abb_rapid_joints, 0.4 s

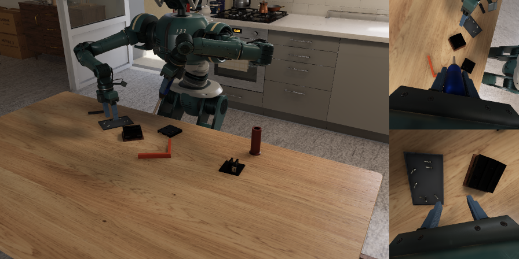R joints 71 39 -83 106 -103 83 -101, 429 -115 837, 0 12 -99, 22 97 12, 59. L joints 100 62 -87 109 -62 79 -33, 420 193 1034, -1 -47 -88, -99 -14 8, 35. Torso joints 360. Base. Camera 1525 1064 1551, -74 -49 -45, -55 83 0
T_ROB_R: MoveAbsJ [70.6,38.7,-82.7,105.9,-103.0,83.0,-101.4], vmax, fine, tool0;
T_ROB_R: g_MoveTo 59.0;
T_ROB_L: MoveAbsJ [100.3,62.4,-87.2,109.3,-62.4,79.4,-33.3], vmax, fine, tool0;
T_ROB_L: g_MoveTo 35.0;
Set_torso [360.0];
Set_base [0.0,0.0,0.0];

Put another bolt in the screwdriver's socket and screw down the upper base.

T_ROB_R: MoveAbsJ [66.8,46.6,-83.4,105.0,-102.5,76.0,-123.8], vmax, fine, tool0;
T_ROB_R: g_MoveTo 8.5;
T_ROB_L: MoveAbsJ [100.4,62.5,-87.1,109.3,-62.3,79.5,-33.3], vmax, fine, tool0;
T_ROB_L: g_MoveTo 0.0;
